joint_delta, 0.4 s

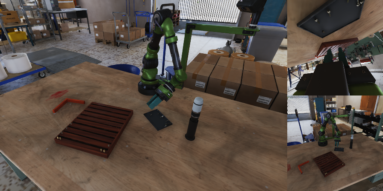R joints -47 22 17 137 -92 75 -31, 269 152 85, 66 -45 -61, 67 72 19, 22. Camera 871 459 586, -72 -42 -54, -51 86 1

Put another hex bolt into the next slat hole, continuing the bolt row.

R455581506532436523489500
